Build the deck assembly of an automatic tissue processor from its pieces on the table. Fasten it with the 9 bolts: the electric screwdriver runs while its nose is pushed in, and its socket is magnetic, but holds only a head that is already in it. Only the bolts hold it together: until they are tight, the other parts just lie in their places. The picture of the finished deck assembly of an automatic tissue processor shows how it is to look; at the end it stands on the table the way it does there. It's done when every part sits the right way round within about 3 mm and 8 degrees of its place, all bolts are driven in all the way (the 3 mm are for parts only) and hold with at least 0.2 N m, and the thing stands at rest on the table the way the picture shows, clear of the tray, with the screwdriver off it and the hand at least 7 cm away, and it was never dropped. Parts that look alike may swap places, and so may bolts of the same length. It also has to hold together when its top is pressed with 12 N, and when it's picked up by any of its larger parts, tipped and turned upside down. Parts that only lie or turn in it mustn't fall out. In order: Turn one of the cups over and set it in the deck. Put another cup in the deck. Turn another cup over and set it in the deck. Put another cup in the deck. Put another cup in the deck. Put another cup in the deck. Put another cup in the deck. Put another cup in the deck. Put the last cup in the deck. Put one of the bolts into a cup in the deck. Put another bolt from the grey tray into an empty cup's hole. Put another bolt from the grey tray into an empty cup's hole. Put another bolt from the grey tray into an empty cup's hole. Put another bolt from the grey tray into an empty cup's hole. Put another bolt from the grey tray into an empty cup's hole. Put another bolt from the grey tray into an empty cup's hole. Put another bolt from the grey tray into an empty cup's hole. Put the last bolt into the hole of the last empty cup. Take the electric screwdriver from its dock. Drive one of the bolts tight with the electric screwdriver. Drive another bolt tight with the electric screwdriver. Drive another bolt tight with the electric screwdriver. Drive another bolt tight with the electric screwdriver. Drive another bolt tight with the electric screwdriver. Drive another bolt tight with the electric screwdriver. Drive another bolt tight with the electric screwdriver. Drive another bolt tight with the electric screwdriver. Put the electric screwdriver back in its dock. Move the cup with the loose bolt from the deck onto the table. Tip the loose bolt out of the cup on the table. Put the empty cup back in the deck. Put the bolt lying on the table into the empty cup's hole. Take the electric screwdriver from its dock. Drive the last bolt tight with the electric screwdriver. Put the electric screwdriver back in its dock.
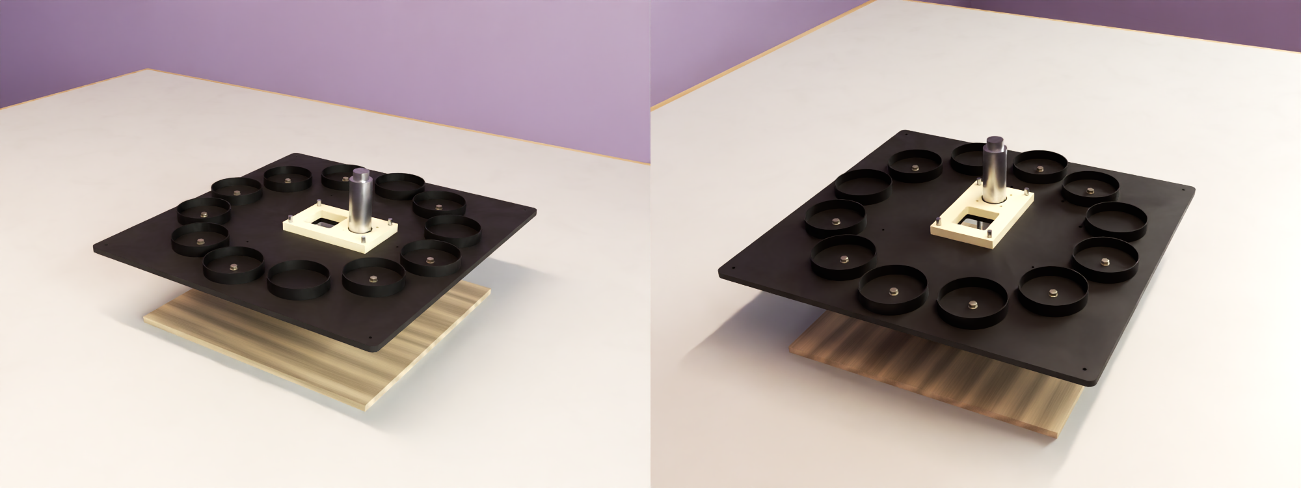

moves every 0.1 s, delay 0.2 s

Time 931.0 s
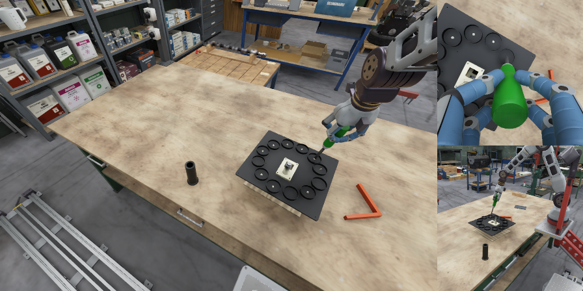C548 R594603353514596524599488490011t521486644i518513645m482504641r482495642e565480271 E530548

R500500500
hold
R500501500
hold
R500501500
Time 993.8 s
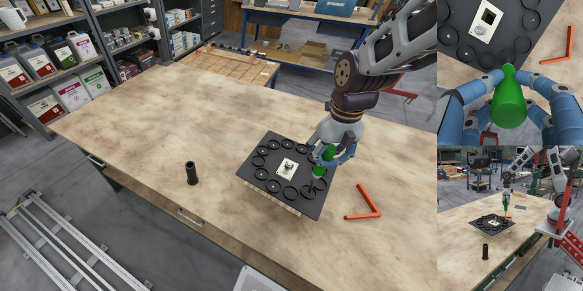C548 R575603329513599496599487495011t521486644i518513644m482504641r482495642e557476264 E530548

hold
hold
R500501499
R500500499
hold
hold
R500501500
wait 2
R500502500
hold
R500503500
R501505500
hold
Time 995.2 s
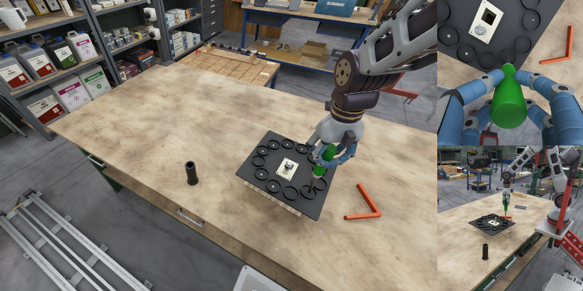C548 R575603329513599496599487495011t521486644i518513644m482504641r482495642e557476264 E530548

R500504499
hold
hold
R500502500
R500500500
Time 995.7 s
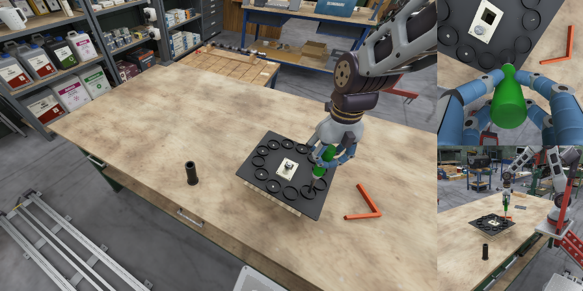C548 R575603329513599496599487495011t521486644i518513644m482504641r482495642e557476264 E530548

R500499500
hold
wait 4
R500500500
R500496500
R499494499
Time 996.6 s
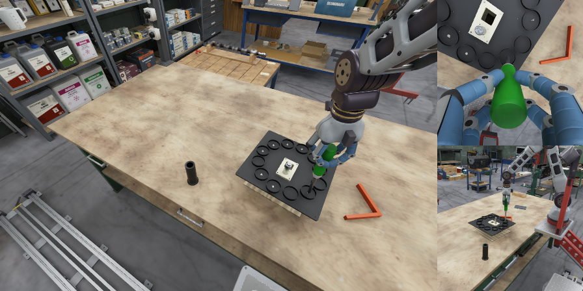C548 R575603329513599496599487495011t521486644i518513644m482504641r482495642e557476264 E530548

R499492500501500500500
R499494497
R499495491500500500500
R499497490
hold
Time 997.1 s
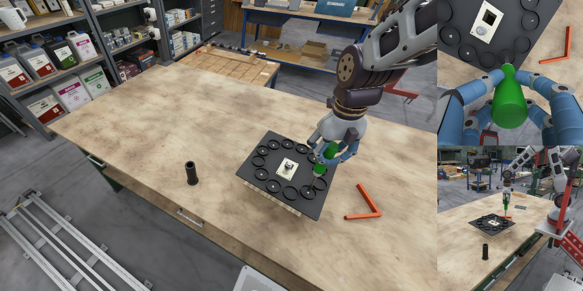C548 R575600328513599497599487495011t521486644i518513645m482504641r482495642e556475261 E530548

hold
R500499500
hold
hold
hold
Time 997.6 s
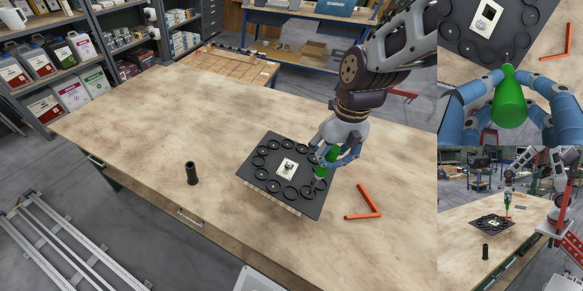C548 R575600326513599496599487495011t521486644i518513645m482504641r482495642e556474259 E530548

hold
hold
hold
hold
R502499497502500501500
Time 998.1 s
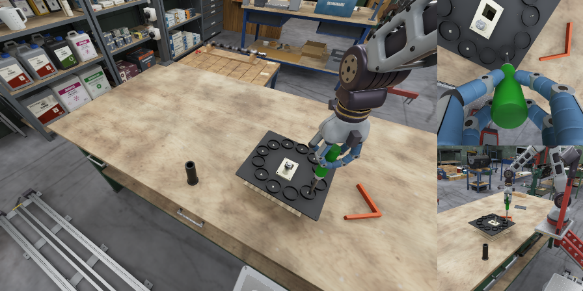C548 R575600326513599496599487495011t521486644i518513645m482504641r482495642e556474259 E530548

R504499495503499502500
R506499493505499503500
R507500493506500504500
R508500491506500504500
R509501491506500504500
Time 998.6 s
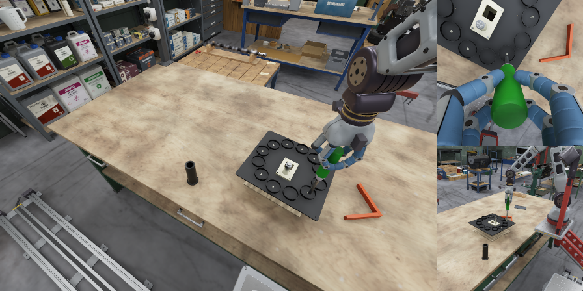C548 R576600324510599501599490495011t521486644i518513645m482504641r482495642e557473256 E530548

R509501491507499504500
R508503492507499504500
R506503493506500504500
R505502494504500503500
R504501496503500502500
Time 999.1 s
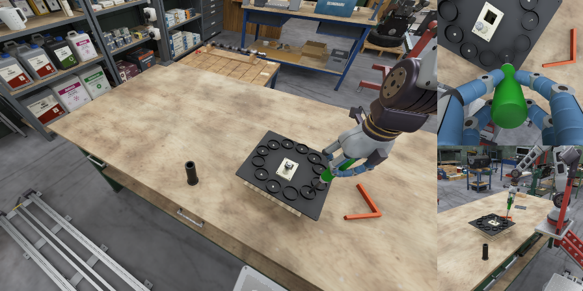C548 R580601320503599513600498495011t521486644i518513645m482504641r482495642e559471249 E530548

R502501498
hold
hold
hold
hold
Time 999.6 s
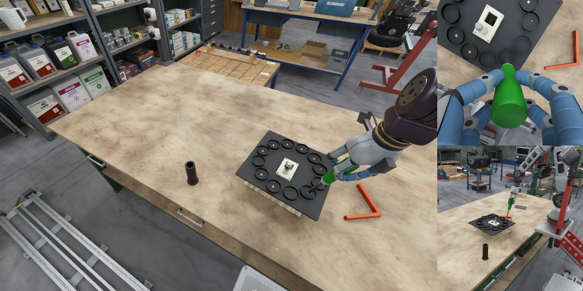C548 R582602318500598517600501495011t521486644i518513645m482504641r482495642e560471248 E530548

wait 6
R500500501
hold
R500500500
hold
R500500500
R500500500
R500501500
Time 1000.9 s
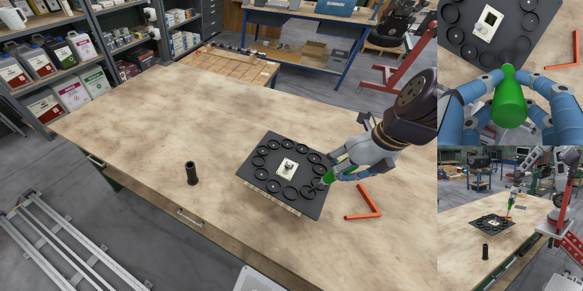C548 R582602319500599517600501495011t521486644i518513645m482504641r482495642e560471248 E530548

hold
R500500500
R500500500
hold
R500501500
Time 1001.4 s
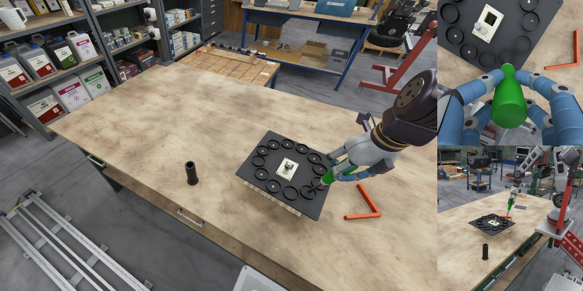C548 R582603319500599517600501495011t521486644i518513645m482504641r482495642e560471249 E530548

R500500500
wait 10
R500501500
R500503500
R500504501
R500504501
hold
hold
hold
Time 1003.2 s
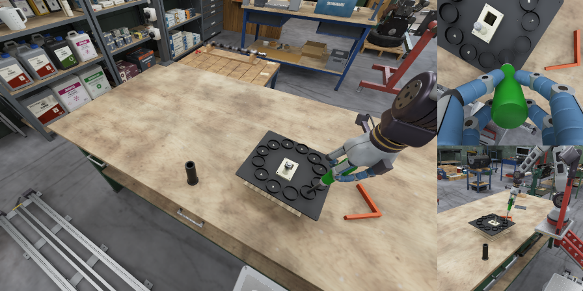C548 R582604319500599517600501495011t521486644i518513645m482504641r482495642e561471250 E530548

hold
R500500500
R500499500
R500499500
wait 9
R498499505498500499500
R497499510495500498500
R496499512493500498500
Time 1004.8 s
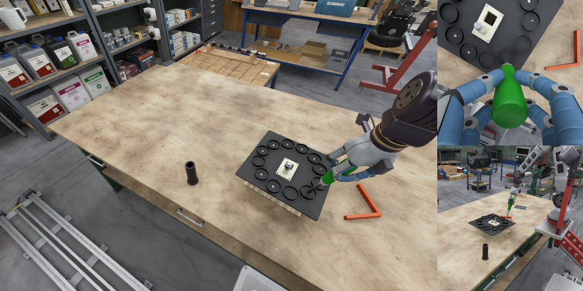C548 R582604319500599517600501495011t521486644i518513645m482504641r482495642e561471249 E530548

R496500512493500498500
R497500511494500498500
R497500510495500499500
R498501508496500499500
R498501506497500499500
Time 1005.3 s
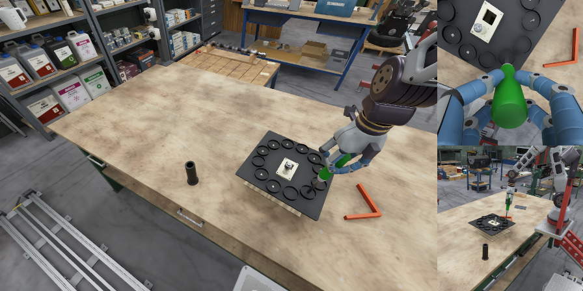C548 R580603324503600505600497495011t521486644i518513645m482504641r482495642e560473256 E530548

R498500504498500499500
R499500503
R499501502499500500500
hold
hold
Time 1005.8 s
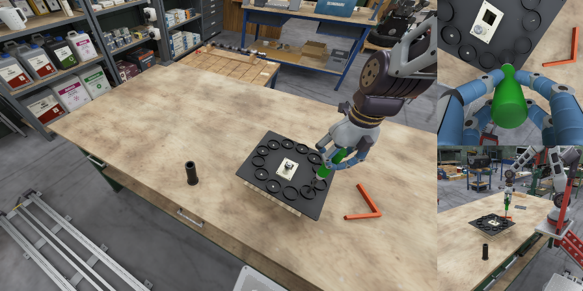C548 R579603327505600501600496495011t521486644i518513645m482504641r482495642e560475260 E530548

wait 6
R500500500
R500498500
R500497500
R500498499
hold
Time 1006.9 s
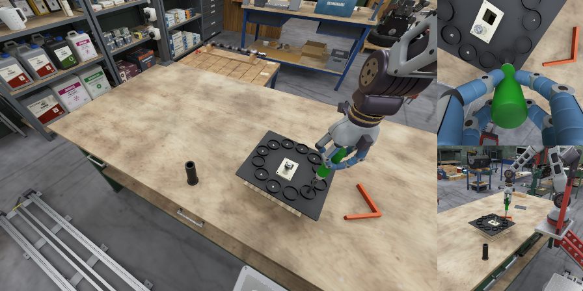C548 R579602327504600500600496495011t521486644i518513645m482504641r482495642e560475260 E530548

hold
R500500500
R500501500
R500501500
R500502500
R500501500
hold
R500500500
hold
R500500500
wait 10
R500498500
hold
hold
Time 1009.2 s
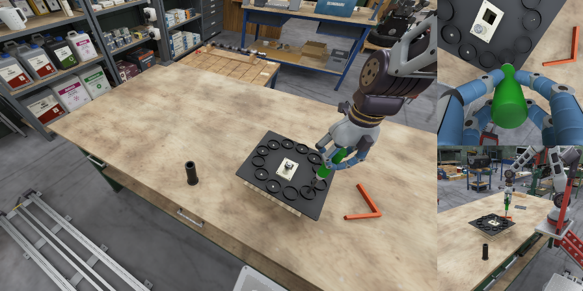C548 R579602327504600500600496495011t521486644i518513645m482504641r482495642e560475260 E530548

R500499501
hold
hold
R500500500
R500501500
R500502500
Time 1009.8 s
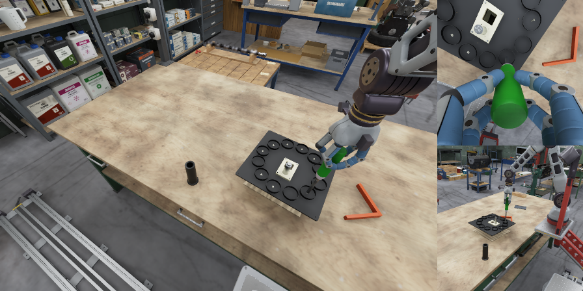C548 R579602327504600500600496495011t521486644i518513645m482504641r482495642e560475260 E530548

hold
hold
hold
hold
R500500500
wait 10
R500501500
R500502500
R500503500
hold
R500503500
hold
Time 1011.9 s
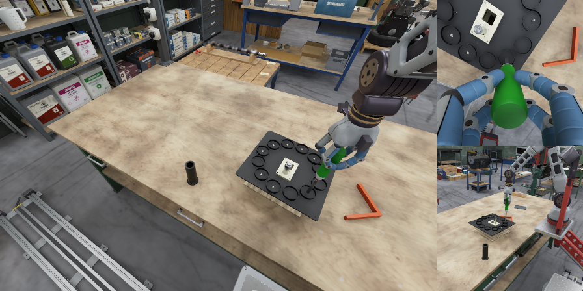C548 R579603327504600500600496495011t521486644i518513645m482504641r482495642e560475261 E530548

R500503499
R500503499
hold
R500503500
hold
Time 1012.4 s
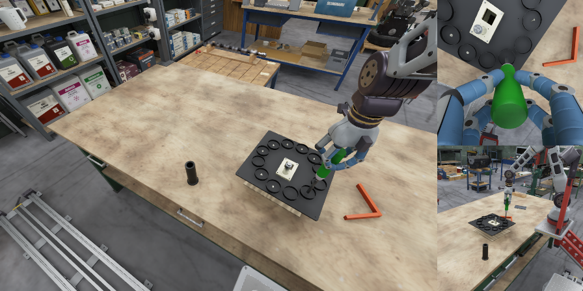C548 R579603327504600500600496495011t521486644i518513644m482504641r482495642e560475261 E530548

R500504500
hold
hold
hold
hold
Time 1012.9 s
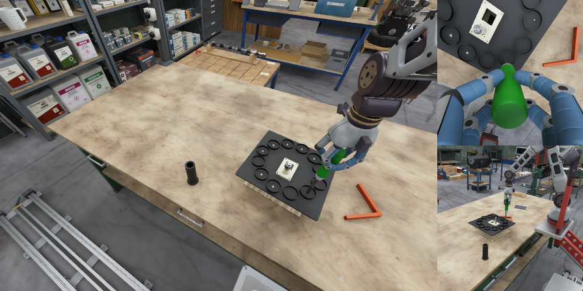C548 R579604327504600500600496495011t521486644i518513644m482504641r482495642e560475261 E530548

hold
R500504500
hold
hold
hold
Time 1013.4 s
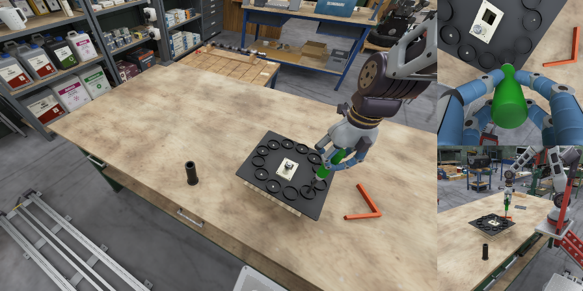C548 R579604327504600500600496496011t521486644i518513644m482504641r482495642e560475261 E530548

hold
hold
hold
R500504500
hold
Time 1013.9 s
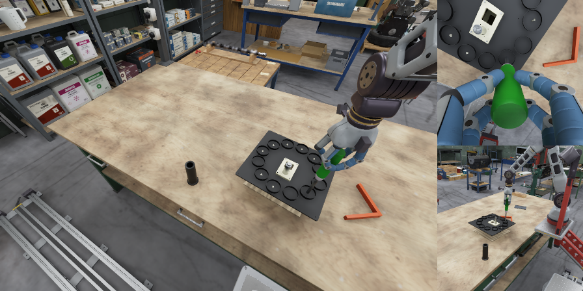C548 R579604327504600500600496496011t521486644i518513644m482504641r482495642e560475261 E530548

hold
hold
hold
hold
hold
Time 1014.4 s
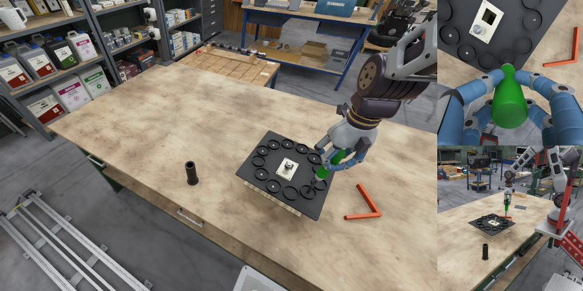C548 R579604327504600500600496496011t521486644i518512644m482505641r482495642e560475262 E530548

hold
hold
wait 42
R500499499
R500495499
R500494499
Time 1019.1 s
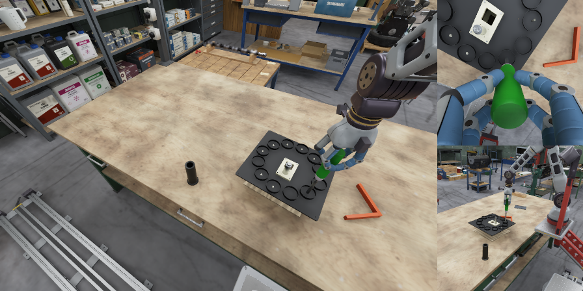C548 R579604327504600500600496495011t521486644i518513644m482505641r482495642e560475262 E530548

R500492500
R500490500
R497491501
R488490503
R476488504
